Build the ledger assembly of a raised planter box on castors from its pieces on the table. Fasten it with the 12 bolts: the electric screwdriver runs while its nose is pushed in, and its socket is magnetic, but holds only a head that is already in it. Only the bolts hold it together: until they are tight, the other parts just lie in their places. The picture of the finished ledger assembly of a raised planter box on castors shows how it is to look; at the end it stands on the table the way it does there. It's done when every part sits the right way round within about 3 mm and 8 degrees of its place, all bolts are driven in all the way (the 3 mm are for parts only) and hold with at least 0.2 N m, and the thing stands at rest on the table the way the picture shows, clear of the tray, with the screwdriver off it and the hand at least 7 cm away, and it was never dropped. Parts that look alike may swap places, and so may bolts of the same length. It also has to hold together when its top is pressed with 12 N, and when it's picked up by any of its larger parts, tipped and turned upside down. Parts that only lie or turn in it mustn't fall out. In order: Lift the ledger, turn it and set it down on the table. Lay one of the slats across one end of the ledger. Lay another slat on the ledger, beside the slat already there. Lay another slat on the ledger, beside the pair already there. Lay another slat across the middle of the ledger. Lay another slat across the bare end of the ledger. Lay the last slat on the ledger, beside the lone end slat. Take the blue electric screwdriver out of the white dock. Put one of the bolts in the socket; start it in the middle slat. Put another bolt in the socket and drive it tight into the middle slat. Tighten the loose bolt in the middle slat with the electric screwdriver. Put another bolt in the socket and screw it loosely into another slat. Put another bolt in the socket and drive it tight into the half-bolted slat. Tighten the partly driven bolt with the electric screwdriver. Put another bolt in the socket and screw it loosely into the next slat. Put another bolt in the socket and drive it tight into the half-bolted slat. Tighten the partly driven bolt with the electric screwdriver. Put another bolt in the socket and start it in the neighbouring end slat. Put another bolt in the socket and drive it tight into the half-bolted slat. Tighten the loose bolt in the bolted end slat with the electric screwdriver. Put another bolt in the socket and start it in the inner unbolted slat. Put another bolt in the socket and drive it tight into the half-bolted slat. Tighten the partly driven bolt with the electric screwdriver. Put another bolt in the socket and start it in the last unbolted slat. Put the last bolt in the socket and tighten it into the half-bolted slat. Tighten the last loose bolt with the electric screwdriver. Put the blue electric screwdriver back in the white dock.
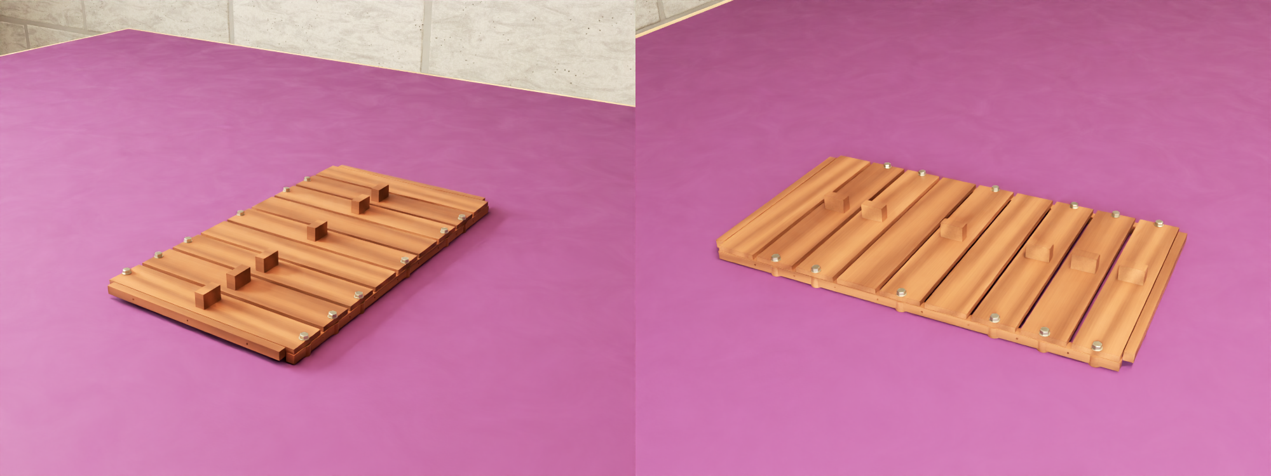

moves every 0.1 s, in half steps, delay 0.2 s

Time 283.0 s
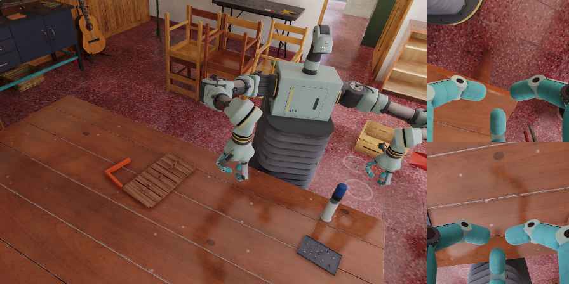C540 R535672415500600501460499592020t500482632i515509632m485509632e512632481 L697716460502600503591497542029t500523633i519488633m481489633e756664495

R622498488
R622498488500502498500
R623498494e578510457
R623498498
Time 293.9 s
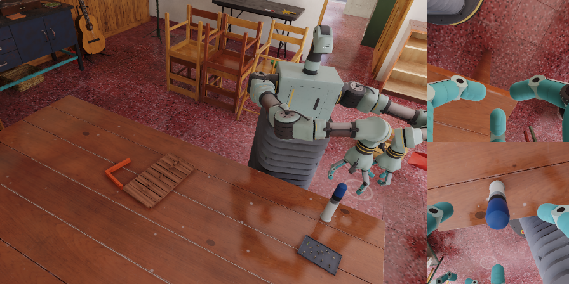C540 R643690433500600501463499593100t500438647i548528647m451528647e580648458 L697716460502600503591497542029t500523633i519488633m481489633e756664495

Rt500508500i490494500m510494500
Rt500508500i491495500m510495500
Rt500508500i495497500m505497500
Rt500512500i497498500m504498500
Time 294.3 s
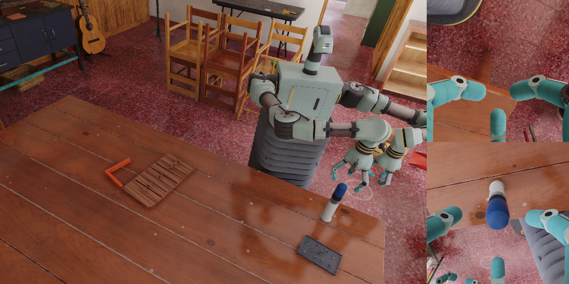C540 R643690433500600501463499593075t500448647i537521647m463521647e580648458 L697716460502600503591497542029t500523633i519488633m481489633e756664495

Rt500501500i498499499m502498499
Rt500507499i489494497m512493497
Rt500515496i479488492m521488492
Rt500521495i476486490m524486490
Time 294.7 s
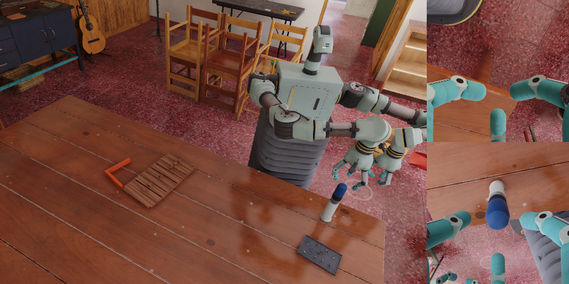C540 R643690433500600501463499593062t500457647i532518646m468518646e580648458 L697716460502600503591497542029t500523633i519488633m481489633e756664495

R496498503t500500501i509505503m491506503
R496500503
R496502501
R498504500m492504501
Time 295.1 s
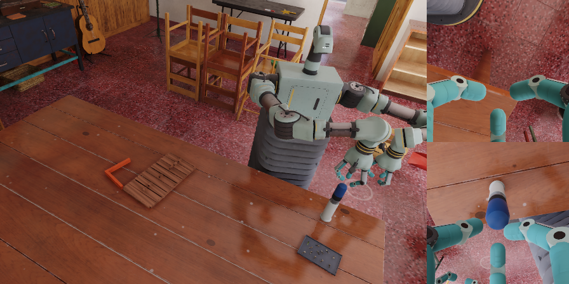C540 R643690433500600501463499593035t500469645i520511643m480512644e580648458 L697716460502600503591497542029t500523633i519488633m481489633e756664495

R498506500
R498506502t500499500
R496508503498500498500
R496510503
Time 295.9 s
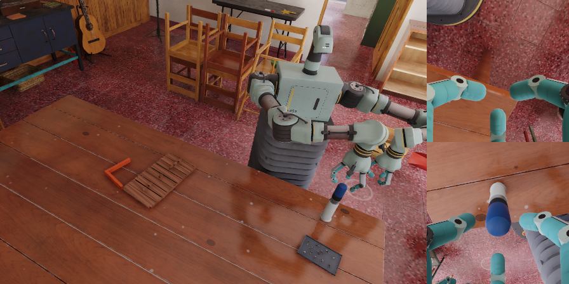C540 R643694432500600500463500593058t500463646i532518647m468518646e579650458 L697716460502600503591497542029t500523633i519488633m481489633e756664495

R496576503e498546498
R498580502500500500500 Le500500498
R498574502
R498570502
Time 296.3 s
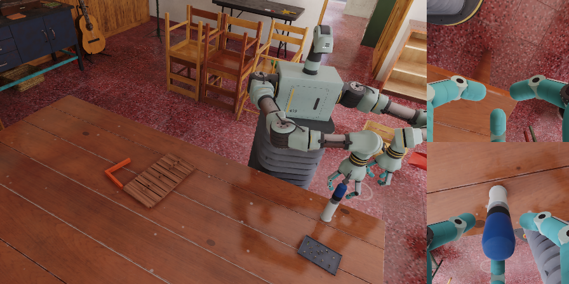C540 R643705432500600500463500593058t500463646i532518647m468518646e578657457 L697716460502600503591497542029t500523633i519488633m481489633e756664495

R498554502
R498538502
R497528505
R498516502
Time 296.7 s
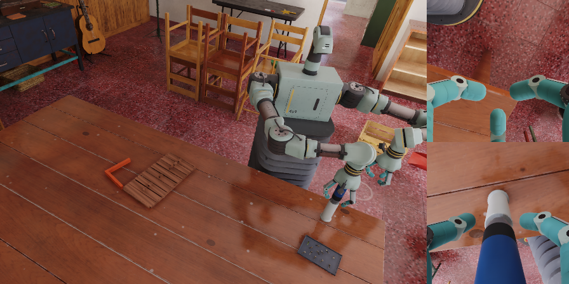C540 R643717432500600501463500593058t500463646i532518647m468518646e578665458 L697716460502600503591497542029t500523633i519488633m481489633e756664495

R498510502
hold
hold
Rt500501500i498499500m501499500
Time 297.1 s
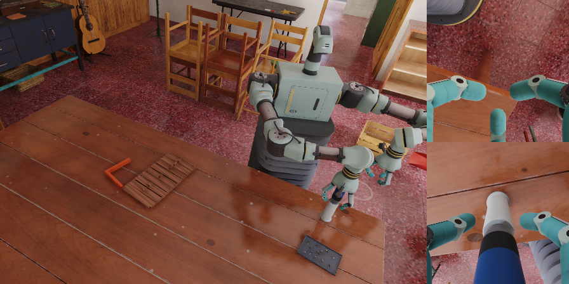C540 R643720432500600500463500593058t500463646i532518647m468518646e578668458 L697716460502600503591497542029t500523633i519488633m481489633e756664495

Rt500509500i491495500m508495500
Rt500511500i489494500m510494500
Rt500511500i489494500m510494500
Rt500512500i489494500m510494500
Rt500506500i498499499m505497500
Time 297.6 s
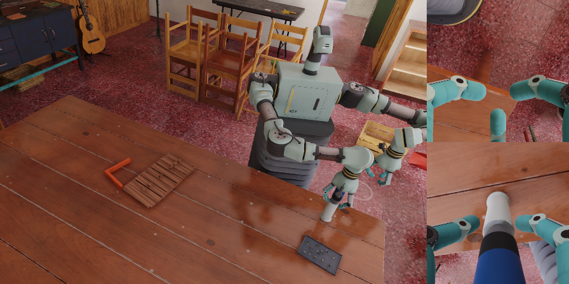C540 R643720432500600500463500593043t500470646i525514647m474515646e578669458 L697716460502600503591497542029t500523633i519488633m481489633e756664495

Rt500502498i493496496m505498497
Rm504498497
Rt500507497i489494496m509495496
Rt500508498i489494497m510495497
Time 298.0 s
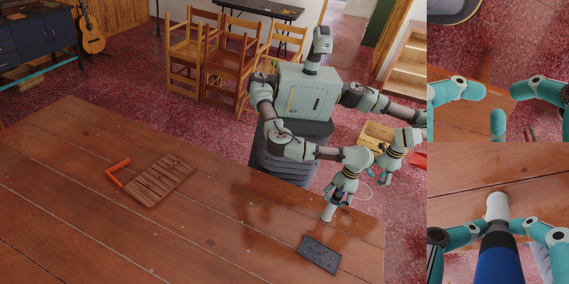C540 R643720432500600500463500593028t500478646i520511646m480511647e578668458 L697716460502600503591497542029t500523633i519488633m481489633e756664495

Rt500508498i488493496m511494496
Rt500508498i486492495m512493495
Rt500508497i485491494m513492494
Rt500509496i484491493m515492493
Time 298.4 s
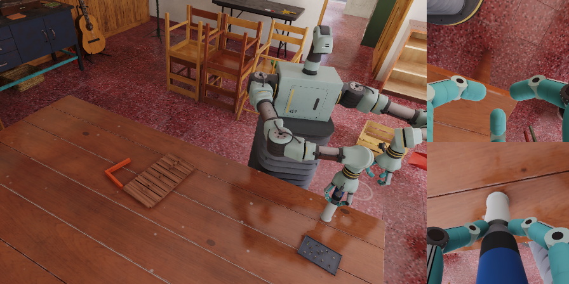C540 R643720432500600500463500593027t500480646i519511647m481511646e578668458 L697716460502600503591497542029t500523633i519488633m481489633e756664495

Rt500510496i483490492m516491492
Rt500511495i482490491m517491491
Ri481489490m518490491
Rt500512495i480489490m519490490
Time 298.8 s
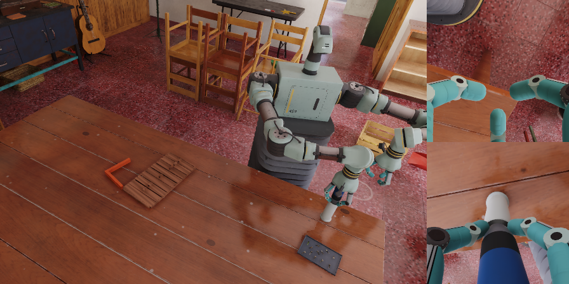C540 R643720432500600501463499593026t500480646i519511647m481510647e578668458 L697716460502600503591497542029t500523633i519488633m481489633e756664495

Rt500513494i479488488m520489489
Ri478488488m521488488
Rt500514494i477487487m522488488
Rt500515493i476486486m523487487
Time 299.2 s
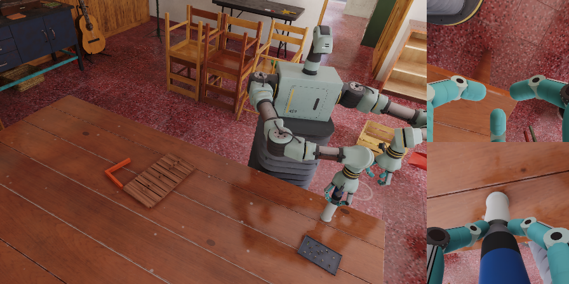C540 R643720432500600501463499593026t500481646i519511647m481510647e578668458 L697716460502600503591497542029t500523633i519488633m481489633e756664495

Ri475486485m524487486
R498500502t500516492i474485484m525486485
R498496502t500517492i473485483m526486484
R498488502t500518491i472485482m527485483
R498472502i471484481m528485482
R498450502t500519490i470484480m529484481
R500422502t500519490i469483479m530484480
R498408502t500519490i471483480
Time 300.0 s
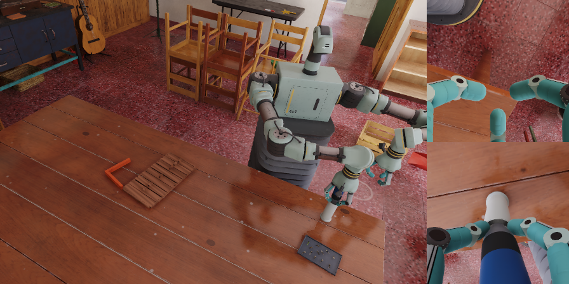C540 R643720432500600501463499593025t500481645i518511647m481510647e578668458 L698716460502600503591497542029t500523633i519488633m481489633e756664495

R498400502
R498398500
R498406502
R498418502
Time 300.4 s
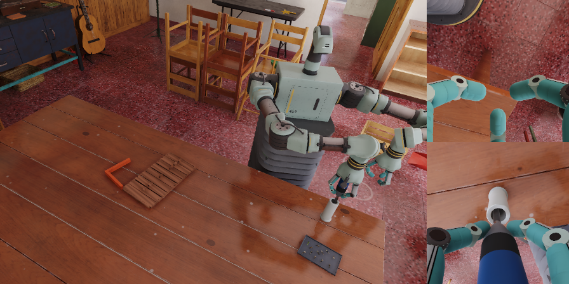C540 R643706432500600500463500593023t500482645i517510646m481509646e578658457 L697716460502600503591497542029t500523633i519488633m481489633e756664495

R497436505
R496454503
R497474505
Rm530486480
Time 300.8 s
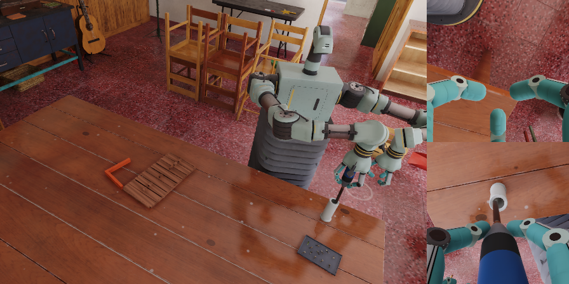C540 R643692432500600500463500593023t500482645i517510646m481509646e579647458 L697716460502600503591497542029t500523633i519488633m481489633e756664495

hold
hold
hold
hold
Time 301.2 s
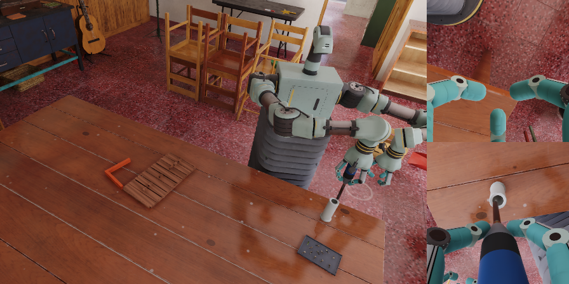C540 R643689432500600500463500593023t500482645i517510646m482510646e579645458 L697716460502600503591497542029t500523633i519488633m481489633e756664495

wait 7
Rt499519490
Rt499519490
Rt499519490
Rt499519490
Rt499519490
Rt499519490
Rt499519490i471482479
Rt499519490
Rt499519490
Rm530486481
hold
Rt499519490
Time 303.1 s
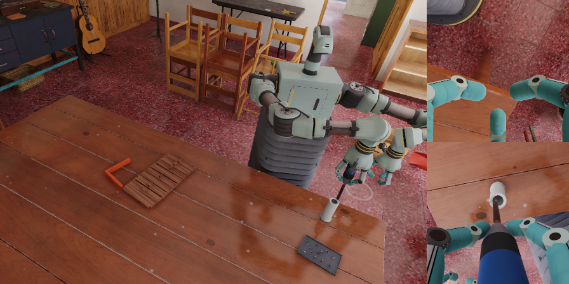C540 R643689432500600500463500593023t500482645i517510646m482510646e579645458 L697716460502600503591497542029t500523633i519488633m481489633e756664495

Rt499519490
Rt499519490
Rt499519490
Rt499519490i471483479
Rt499519490
Rt499519490
Rt499519490
Rt499519490
Rt499519490
Rt499519490
Rt499519490
Rt499519490
Rt499519490
Rt499519491
Rt499518491
Rt499519491i470483479
Rt499519490
Rt499519490
Rt499519490
Rt499519490
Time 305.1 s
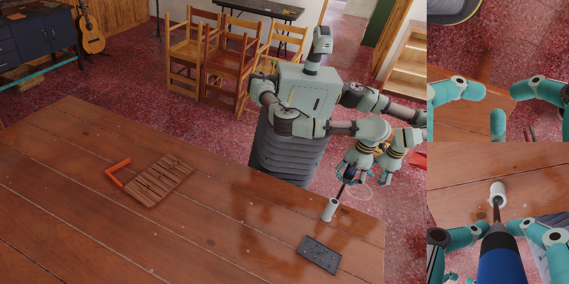C540 R643689432500600500463500593023t500481646i517510646m482510646e579645458 L697716460502600503591497542029t500523633i519488633m481489633e756664495

Rt499519490
Rt499519490
Rt499519490
Rt499519490
Rt499519490
Rt499519490
Rt499519490
Rt499519490m529486481
Rt499519490
Rt499519490
Rt499519490
Rt499519490
Rt499519490
Rt499519490
Rt499519490
Rt499519490
Rt499519491
Rt499519491
Rt499519490
Rt499519490
Rt499519490
Rt499519490
Rt499519490
Rt499519490
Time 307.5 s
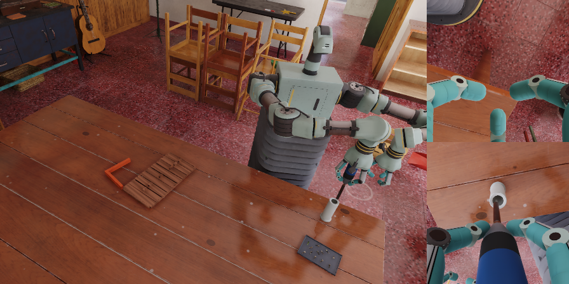C540 R643689432500600500463500593023t500481646i517510646m482509646e579645458 L697716460502600503591497542029t500523633i519488633m481489633e756664495

Rt499519491 L498498500t500495500i496503500m504502500
R491496508500504498500t499519491 L501500492500502500500t500494500i495503500
R484496515500510498500t499519491 L505504481500504500500m504503500
R472498527501520494500t499519490 L512510460500510500500t500496500i496502500m504502500
R459498537503530493500t499519490 L518518438498514500500t500499499i497502498m503501499
R448502543504544489500t499519490e432548493 L523526417498518500500t500499499i497502498m503501499
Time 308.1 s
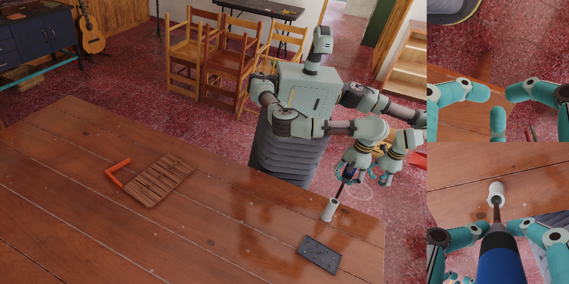C540 R641689433501600500466500594023t500481646i517510646m482509646e577645458 L698717458502600503591497541019t500517633i515491633m485491633e756664494

R438504543506556487500t499519490 L527530404498520502500t500499499i497502498m502501498
R436506533510566484500t499519490m530486481 L529530396498524502500
R435506521512574484500t499519490e418552505 L533530393498524500500
R436506504515580483500t499519490 L533530391496524501500t500500501i502499502m499500502
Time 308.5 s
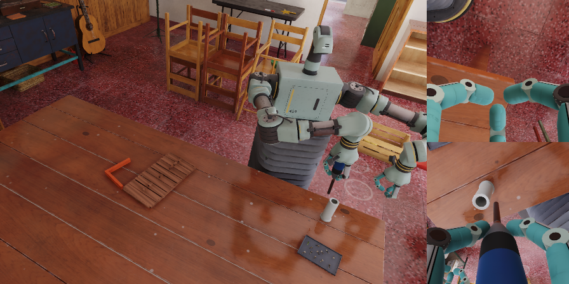C540 R633690440508600501492499600023t500481646i517510646m482509646e566652457 L702721444501600503595498531013t500515632i512493631m488493631e753665491

R438506492519584483500t499519490 L533532391496524501500m499500502
R442508477521584482500t499519490 L531534392496524501500i502499501
R446508466522580484500t499519490e446542515 L531534394496524501500
R454506453522572486500t499519490 L529530392496524501500
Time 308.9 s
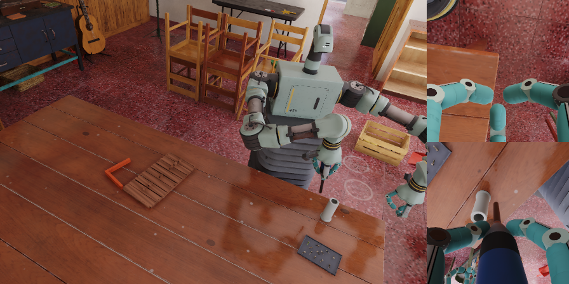C540 R623692440519598504538489592023t500481646i517510646m482509646e552662458 L708727424500600502599499516014t500515633i513493633m487493633e748667483

R460504444520564489500t499519490 L529530394496524501500
R470502440518552489500t499519490 L524526401496522501500
R474502441515540491500t499519490 L523522415496518499500
R482500454511528494500t499519490 L516516437496514499500
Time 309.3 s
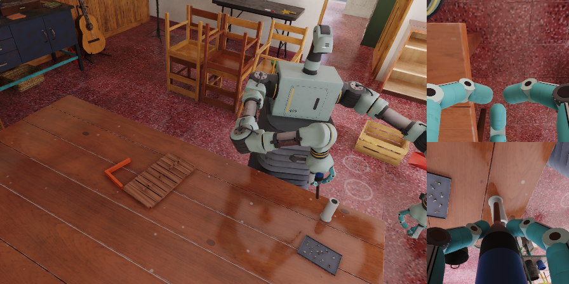C540 R615694432530595507571473565023t500481646i517509646m482509646e545668461 L713734405500600501600500502014t500515633i513492632m487493633e739669473

R489498467506518497500t499519490 L511508458498510498500
R495496485502510500500t499519490 L507502479
Rt499519490
R498496502500502500500t498519490 L498496500498500500500
